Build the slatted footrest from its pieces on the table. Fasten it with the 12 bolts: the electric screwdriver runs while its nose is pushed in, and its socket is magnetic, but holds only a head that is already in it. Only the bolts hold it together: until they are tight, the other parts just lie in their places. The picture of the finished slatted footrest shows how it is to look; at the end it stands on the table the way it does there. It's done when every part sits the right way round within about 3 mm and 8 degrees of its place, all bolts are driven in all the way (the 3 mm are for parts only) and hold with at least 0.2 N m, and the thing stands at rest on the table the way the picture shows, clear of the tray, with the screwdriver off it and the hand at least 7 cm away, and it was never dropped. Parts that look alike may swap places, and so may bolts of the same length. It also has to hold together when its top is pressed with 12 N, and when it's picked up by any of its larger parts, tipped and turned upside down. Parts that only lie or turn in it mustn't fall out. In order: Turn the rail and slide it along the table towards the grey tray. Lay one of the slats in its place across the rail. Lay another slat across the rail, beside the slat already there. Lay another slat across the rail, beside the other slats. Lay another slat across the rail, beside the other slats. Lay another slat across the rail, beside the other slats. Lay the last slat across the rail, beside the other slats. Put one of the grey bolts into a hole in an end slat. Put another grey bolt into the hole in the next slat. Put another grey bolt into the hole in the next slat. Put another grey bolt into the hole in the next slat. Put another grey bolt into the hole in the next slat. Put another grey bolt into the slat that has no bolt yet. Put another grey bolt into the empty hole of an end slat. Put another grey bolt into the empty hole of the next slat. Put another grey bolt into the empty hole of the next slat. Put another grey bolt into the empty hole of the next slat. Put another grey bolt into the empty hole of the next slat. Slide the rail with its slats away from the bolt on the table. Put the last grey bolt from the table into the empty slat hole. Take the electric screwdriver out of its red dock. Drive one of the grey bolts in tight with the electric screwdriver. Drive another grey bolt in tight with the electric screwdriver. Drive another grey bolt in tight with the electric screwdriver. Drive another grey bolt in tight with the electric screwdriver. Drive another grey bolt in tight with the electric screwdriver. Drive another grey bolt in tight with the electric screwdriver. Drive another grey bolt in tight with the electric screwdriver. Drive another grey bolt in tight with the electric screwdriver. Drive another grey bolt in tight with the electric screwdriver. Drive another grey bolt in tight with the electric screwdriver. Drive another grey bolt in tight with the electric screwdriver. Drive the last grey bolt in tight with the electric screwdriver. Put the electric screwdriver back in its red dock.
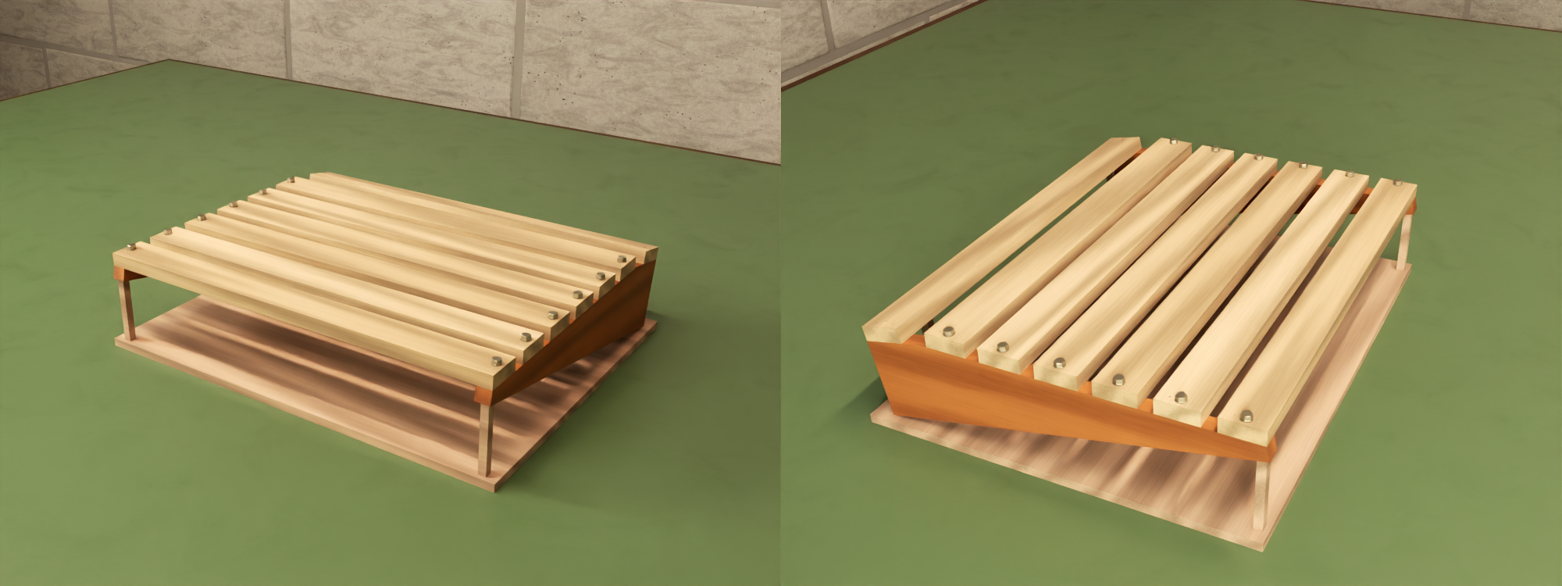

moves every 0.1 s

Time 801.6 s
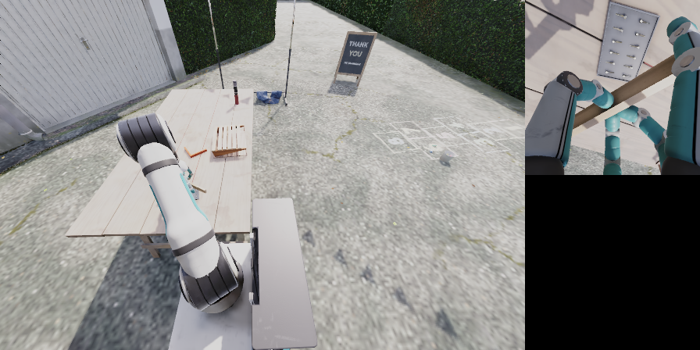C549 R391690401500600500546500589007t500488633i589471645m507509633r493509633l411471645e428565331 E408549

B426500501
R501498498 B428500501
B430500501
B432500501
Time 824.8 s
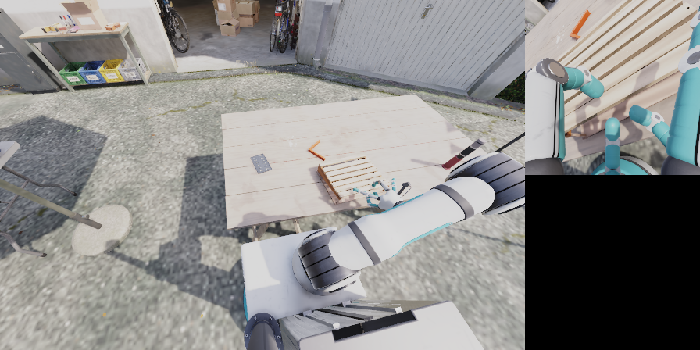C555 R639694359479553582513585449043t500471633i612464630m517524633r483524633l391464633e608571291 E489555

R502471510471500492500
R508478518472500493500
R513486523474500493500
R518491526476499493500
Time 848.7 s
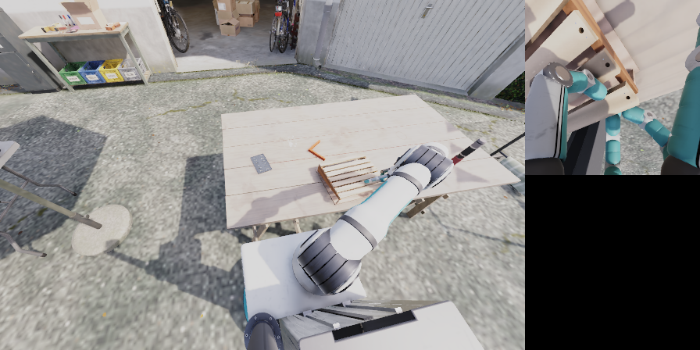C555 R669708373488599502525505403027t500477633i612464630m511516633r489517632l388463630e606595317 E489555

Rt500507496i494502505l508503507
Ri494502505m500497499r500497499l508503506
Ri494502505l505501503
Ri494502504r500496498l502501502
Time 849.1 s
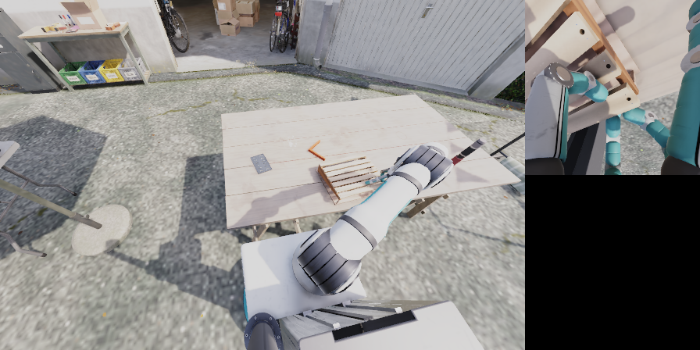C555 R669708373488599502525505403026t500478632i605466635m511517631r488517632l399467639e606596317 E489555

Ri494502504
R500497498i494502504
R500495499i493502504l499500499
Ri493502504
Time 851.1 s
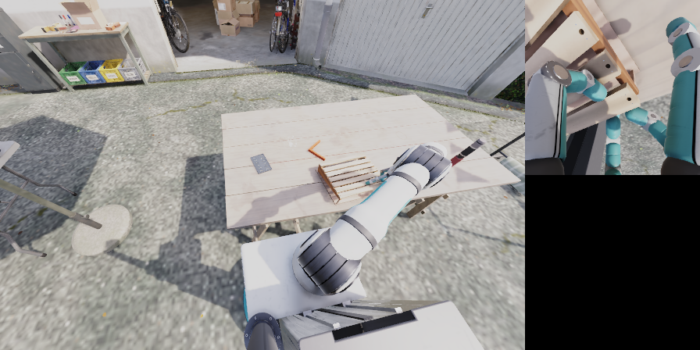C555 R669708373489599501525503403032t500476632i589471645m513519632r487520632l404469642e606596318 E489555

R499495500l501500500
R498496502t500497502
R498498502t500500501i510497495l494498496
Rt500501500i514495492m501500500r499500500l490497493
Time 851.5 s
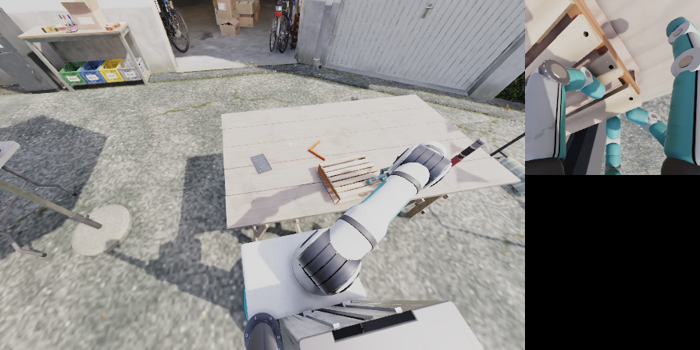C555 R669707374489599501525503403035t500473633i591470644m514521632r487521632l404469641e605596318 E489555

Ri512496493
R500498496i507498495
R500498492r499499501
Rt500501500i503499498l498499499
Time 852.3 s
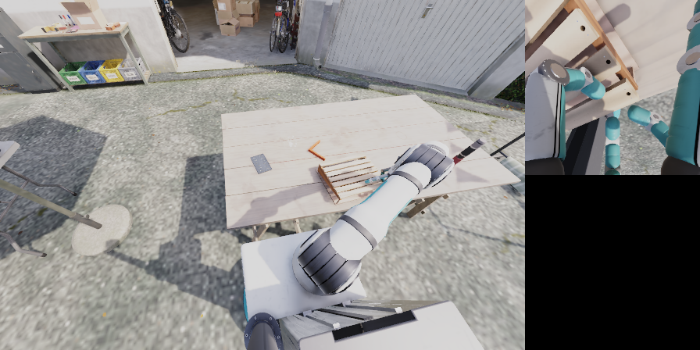C555 R669706373489599501525503403038t500473632i609464633m516522632r484522633l391465632e605594318 E489555

R498490500500499500500i503499497m503503500r497503500l497499497
R494484498500495499500i504499497r498503500
R488478497500489498500l498499498
R479472498501481497500t500499500
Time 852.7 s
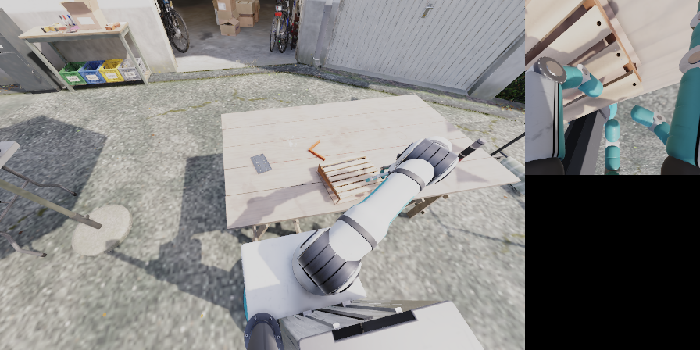C555 R667700373490600500532503405045t500470632i611464631m518525632r482525633l388464630e603588317 E489555

R471470497501474496500
R468469497501470495500
R469471496501471495500
R475479497501477496500
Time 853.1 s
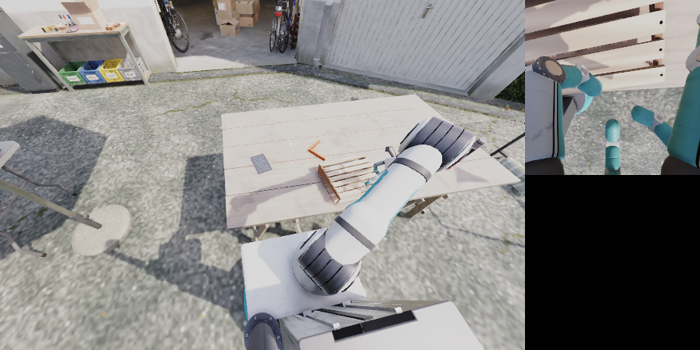C555 R655688372498600499567501426046t500469632i612463629m518525632r482525633l387463629e593570315 E489555

R483487497501485498500
R492493498500493499500
R498497499500498500500
R499499499
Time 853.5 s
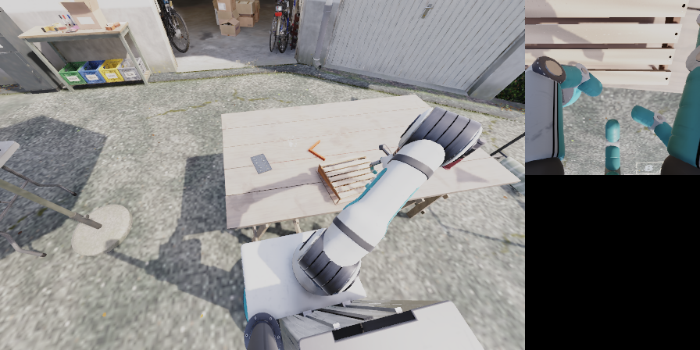C555 R651685372500600500577500436046t500469632i612463629m518525632r482525633l387463629e589565314 E489555

hold
hold
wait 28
R501500499500502500500t500501500m499499500r501498500
R508506500500508502500t500500501r501499499
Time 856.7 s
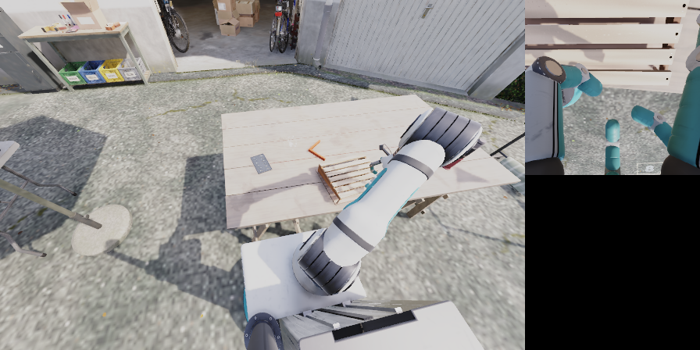C555 R651685372500600500576500435046t500469632i612463629m518525632r482525633l387463629e590565314 E489555

R516514500500516503500t500502499i497501502m498498499r502497499l503501503
R526524501500525505500t500504498i494502505m497496498r503496498l506502505
R532530501500531506500t500505497i494502505l506502505
R534531501499532506500i494502505r502497498l506502505
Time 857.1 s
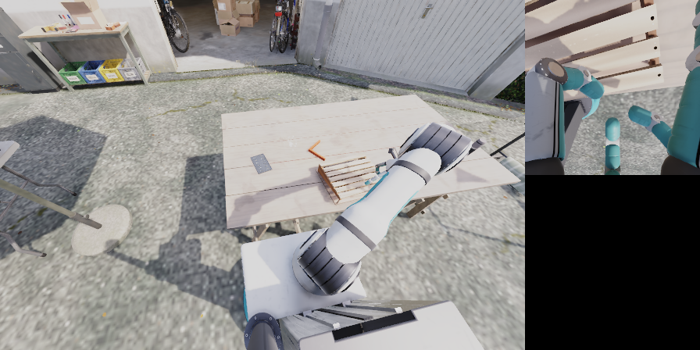C555 R661695372493600500551504414037t500473631i608465633m516521631r485521631l392465633e599579316 E489555

R529527501499527504500t500498502i505498496m501502502r498502502l495499496
R517521501500517502500m502503502r498503502l494498495
R507515500500508501500
R502509500
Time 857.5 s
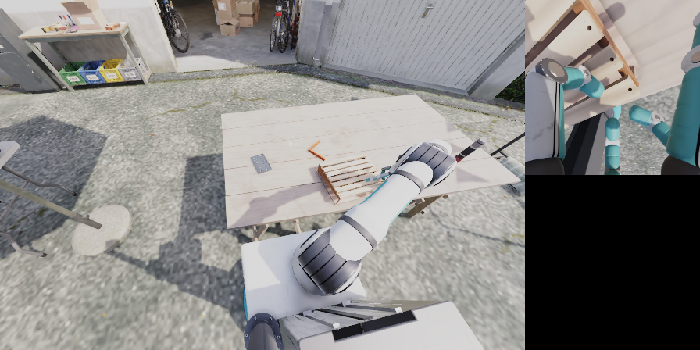C555 R669705373488599502524505403041t500471633i612463630m517523632r484523632l388464630e605594317 E489555

R501506499
hold
hold
hold
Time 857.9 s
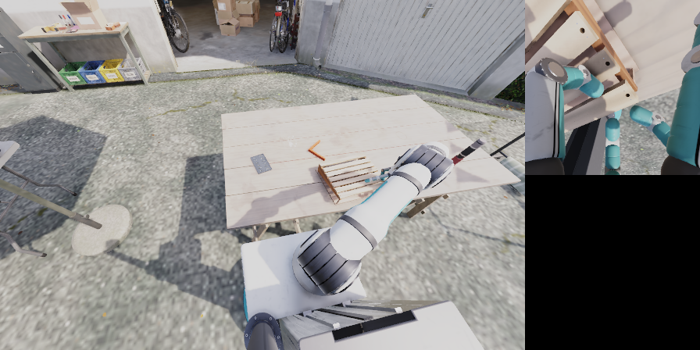C555 R669706373488599502524504403042t500471633i613463629m517523633r483523632l388463630e606595317 E489555

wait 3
R499500499
R499503499
R499503499t500505500m498497500r502497500
Rt500508500m496494500r504494500
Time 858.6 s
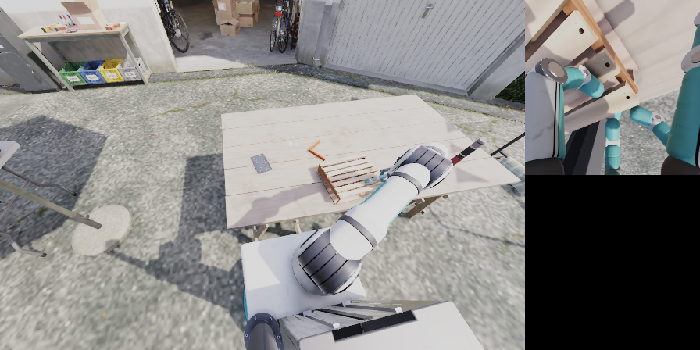C555 R669707373488599502524504403042t500471633i613463629m517523633r483523633l388463630e606596317 E489555

Rt500511500m494492500r506492500
Rt500511500m493491500r507491500
Rt500500499m498498500r501498500
Rt500501496i499501501m500500497r500499497l501500501
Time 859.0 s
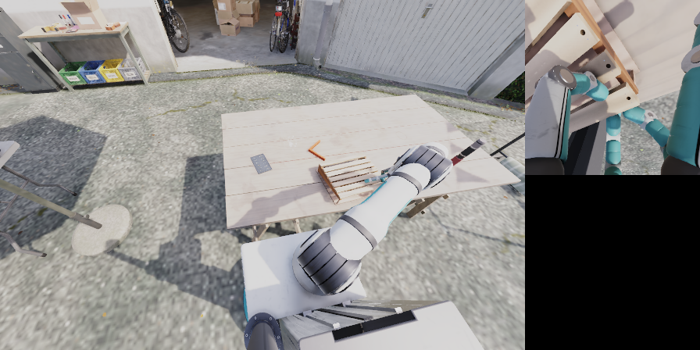C555 R669707373488599502524505403026t500478635i613463629m511517634r489518635l388463630e606596317 E489555

Rt500504494i496502504m500498496r500497495l504501503
Rt500506495i494502506l507502506
Rt500505497i494502505l506502505
Rt500506497i494502505m500497499r501496498l506502505
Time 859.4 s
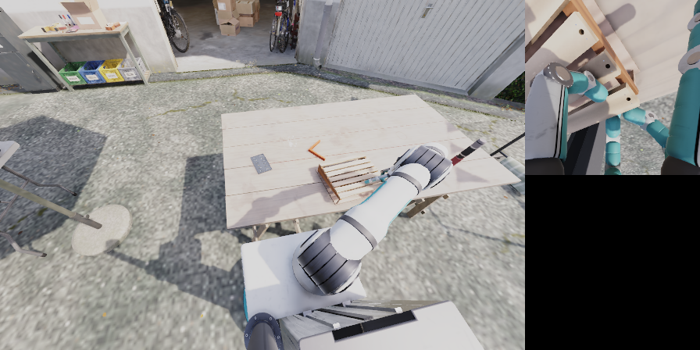C555 R669708373488599501525504403027t500478632i607465634m512517631r488517631l393465634e606596317 E489555

Ri494502505l506502505
Ri494502505l506502504
Ri495502504l506502504
R500497499i497501502
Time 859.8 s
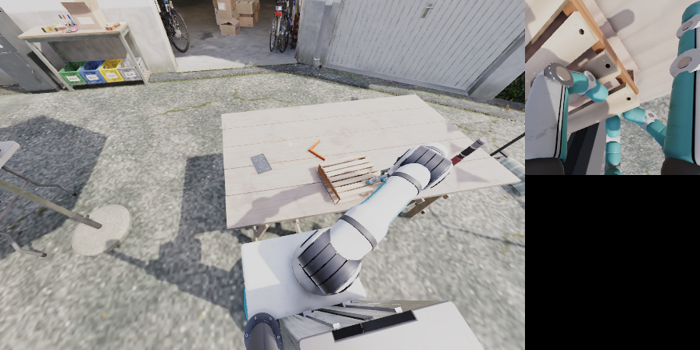C555 R669708373488599501525504403026t500478632i601467639m512516631r488517632l401467640e606596317 E489555

R500496499l505502503
Rr500495498l505502503
R500496499
Rl504501502
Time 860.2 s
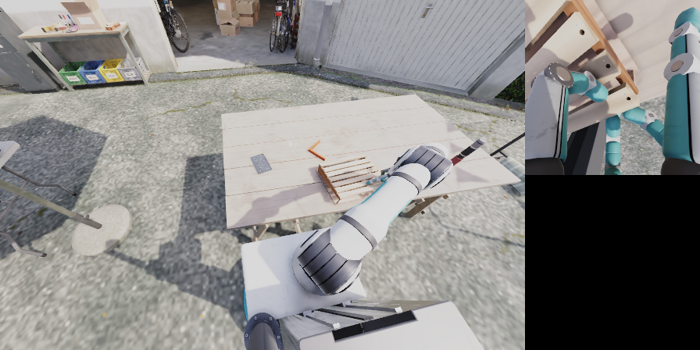C555 R669707373488599501525504403027t500478633i597469642m512517632r488517632l406469643e606596317 E489555

R499497500
hold
R499499500l502501501
R499501500499499499500l502501501
R499501500t500503498i502499499m500498499r500497499l501500500
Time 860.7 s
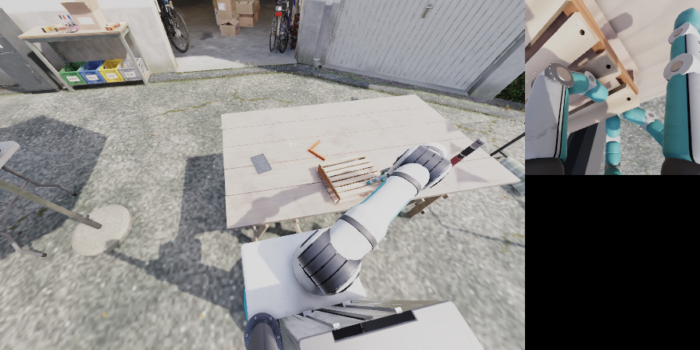C555 R669708374489599500525503403027t500478633i597469642m512517632r488518632l408470644e606596318 E489555

Rt500499500i501500500m501500500r501500500l499500500
R499501500r500501500
Rt500499500m501501500r499501500
Rt500499500l501500500
Rt500498500i502499499m502501500r498501500l499499499
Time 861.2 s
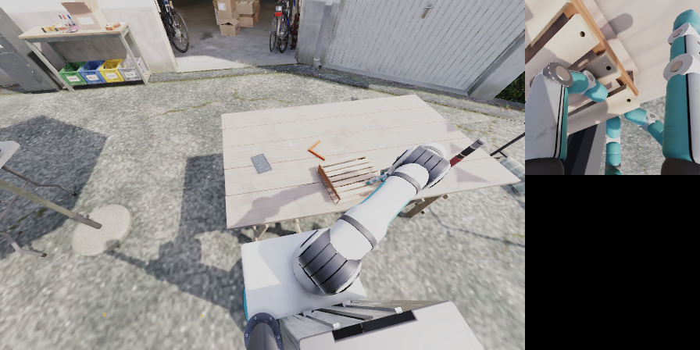C555 R669708374489599501525503403030t500477632i596469643m513519632r487519632l407470643e606597318 E489555

Rt500497501i503499498m502501500
Rt500497501m502501500r499501500l498499499
R499499499t500497501
R499497499t500497501
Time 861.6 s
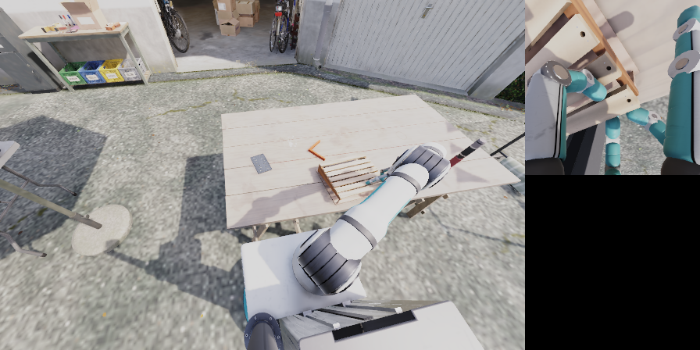C555 R669708374489599501525503403033t500475632i598468641m514520632r486520632l404469642e606597318 E489555

R498496500t500497501
R498497502t500499501i501499499
R498498502t500501500
Rm499499500
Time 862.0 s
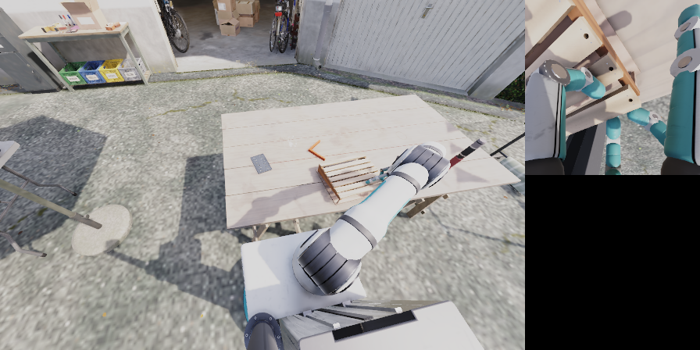C555 R669707375489599500525503403036t500474633i599468640m515521633r486521633l404469642e605597318 E489555

R499499498
R501499494m499498499
R501499493i499501501
R501499495i503499498l496499497
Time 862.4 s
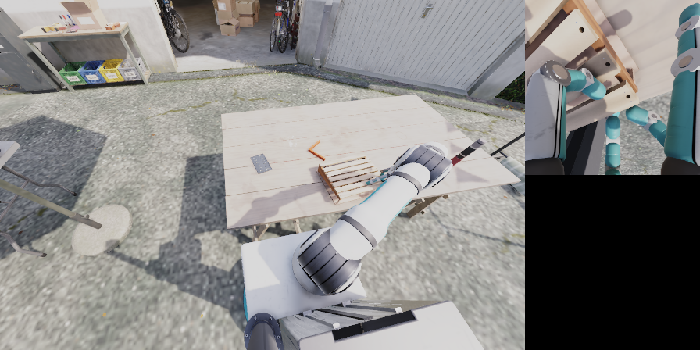C555 R669707373489599500525503403034t500474633i599468640m514520632r486520633l404469642e606596318 E489555

R500498498t500498500i507498495m502502500r498501500l491497493
R499496501l491497494
R499493502t500497499i506498495m503503500r498503500l492498495
R499491501t500496500i505498495m503504501r497504500l493498495
